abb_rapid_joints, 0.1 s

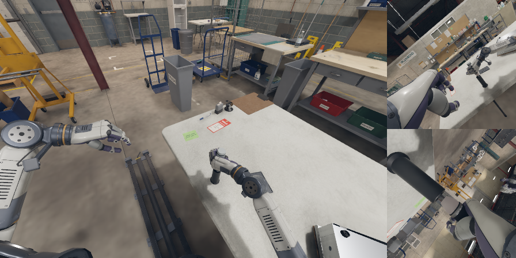R joints 1 16 -23 110 53 -30 -130, 549 -37 934, 98 15 -10, -17 98 -14, 0, tips 14 42 123, 17 49 125, 6 43 77, -10 39 74, -22 37 72. L joints -8 46 33 123 107 -79 -42, 399 298 1087, 25 -43 -87, -43 75 -50, 16, tips 14 -25 124, 16 -68 126, 7 -43 74, -10 -40 66, -22 -39 59. Torso joints 751. Base. Camera 132 12 1466, 71 11 -70, 15 -99 0
T_ROB_R: MoveAbsJ [1.1,15.6,-23.4,110.3,53.2,-29.8,-130.4], vmax, fine, tool0;
T_ROB_R: g_MoveTo 0.0;
T_ROB_R: Set_thumb [13.6,41.5,122.5];
T_ROB_R: Set_index [17.3,48.7,124.8];
T_ROB_R: Set_middle [6.1,43.1,77.2];
T_ROB_R: Set_ring [-9.8,39.2,74.2];
T_ROB_R: Set_little [-21.6,37.4,71.9];
T_ROB_L: MoveAbsJ [-8.3,45.9,32.8,122.7,107.4,-78.8,-42.0], vmax, fine, tool0;
T_ROB_L: g_MoveTo 15.6;
T_ROB_L: Set_thumb [14.5,-25.2,124.2];
T_ROB_L: Set_index [15.5,-68.3,125.8];
T_ROB_L: Set_middle [6.5,-43.3,74.3];
T_ROB_L: Set_ring [-9.8,-40.1,65.5];
T_ROB_L: Set_little [-21.6,-38.9,59.3];
Set_torso [750.9];
Set_base [0.0,0.0,0.0];

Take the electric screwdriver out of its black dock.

T_ROB_R: MoveAbsJ [2.7,12.9,-20.4,116.6,46.5,-38.6,-122.9], vmax, fine, tool0;
T_ROB_R: Set_thumb [22.5,69.6,108.5];
T_ROB_R: Set_index [23.8,17.2,105.7];
T_ROB_R: Set_middle [6.4,43.3,73.7];
T_ROB_R: Set_ring [-9.8,40.5,66.0];
T_ROB_R: Set_little [-20.7,39.2,59.5];
T_ROB_L: MoveAbsJ [-8.4,45.9,32.8,122.7,107.3,-78.8,-42.1], vmax, fine, tool0;
T_ROB_L: g_MoveTo 15.7;
T_ROB_L: Set_thumb [14.6,-25.1,124.2];
T_ROB_L: Set_index [15.5,-68.2,125.7];
T_ROB_L: Set_middle [6.5,-43.3,74.5];
T_ROB_L: Set_ring [-9.8,-40.1,65.6];
T_ROB_L: Set_little [-21.6,-38.9,59.4];
Set_base [0.0,0.1,0.0];
